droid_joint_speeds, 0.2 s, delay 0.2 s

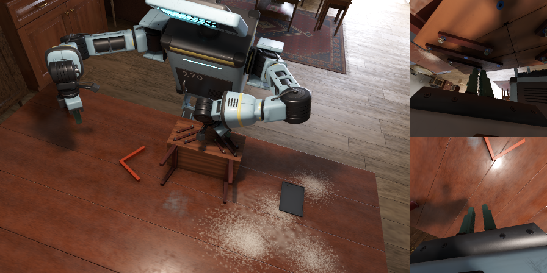R joints 110 57 -68 94 -93 107 -101, 524 -365 237, 0 -1 -100, 67 74 -1, 18. L joints 131 27 -110 118 -61 100 45, 320 176 176, -42 42 -80, -67 -74 -4, 6. Torso joints 401. Base. Camera 1159 258 1019, -67 -14 -73, -30 95 9

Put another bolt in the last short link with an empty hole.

[0.00, 0.00, 0.00, 0.00, 0.00, 0.00, 0.00, 0.83, -0.01, 0.00, 0.00, 0.00, -0.01, -0.01, 0.00, 1.00, 0.000, 0.000, 0.000, 0.00]
